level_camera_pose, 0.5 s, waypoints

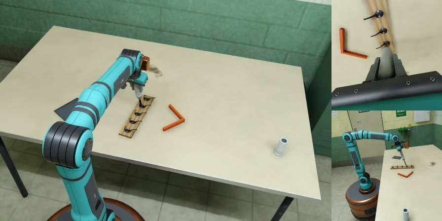R -82 1017 1162, 10 96 27, -94 0 34, 30. Base. Camera 1199, 4 71 71, 100 -5 0
R479754541510596527406500534030 B500500500

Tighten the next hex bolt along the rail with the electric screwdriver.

R484749553501600503406500534001
